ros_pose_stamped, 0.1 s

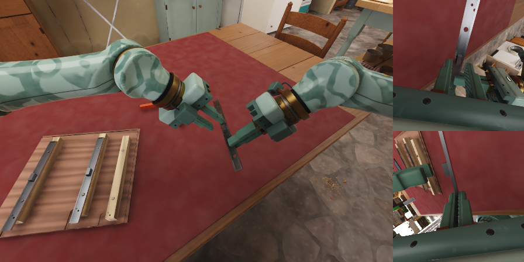R 441 -131 881, -1 71 -71, 0 -71 -71, 3. L 491 -88 903, 0 -70 -71, 1 -71 70, 22. Base. Head -8 50. Camera 220 -10 1201, 64 -9 -77, -13 -99 0
right_pose: {position: {x: 0.4413, y: -0.1308, z: 0.8807}, orientation: {x: -0.924, y: 0.000, z: 0.004, w: 0.383}}
right_gripper: {position: 0.0034}
left_pose: {position: {x: 0.4907, y: -0.0882, z: 0.9028}, orientation: {x: 0.925, y: 0.003, z: 0.000, w: 0.380}}
left_gripper: {position: 0.0220}
base: {forward: 0.0000, left: 0.0000, turn_left: 0.000}
head: {pan: -0.133, tilt: 0.874}

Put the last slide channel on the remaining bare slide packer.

right_pose: {position: {x: 0.4413, y: -0.1309, z: 0.8809}, orientation: {x: -0.924, y: 0.000, z: 0.003, w: 0.383}}
right_gripper: {position: 0.0000}
left_pose: {position: {x: 0.4903, y: -0.0882, z: 0.9032}, orientation: {x: 0.925, y: 0.003, z: 0.000, w: 0.381}}
left_gripper: {position: 0.0150}
base: {forward: 0.0001, left: -0.0002, turn_left: 0.000}
head: {pan: -0.131, tilt: 0.874}
